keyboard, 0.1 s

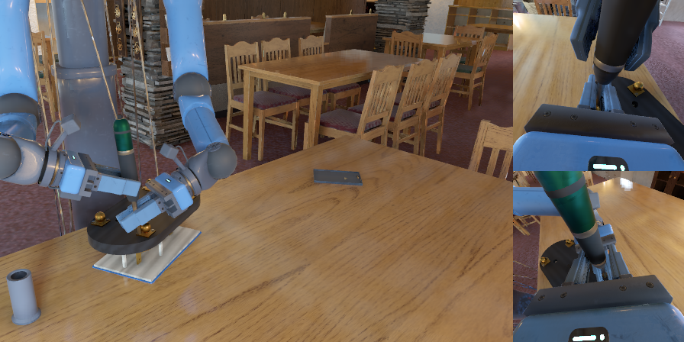R -226 361 793, 82 38 42, 46 -2 -89, 37. L -234 437 784, -75 37 -55, -56 8 82, 14. Base. Camera 573, 1 38 92, 100 -3 0

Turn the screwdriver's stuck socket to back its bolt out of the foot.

R> d1 s1 i1 x1 L> f1 s1 q2 x14
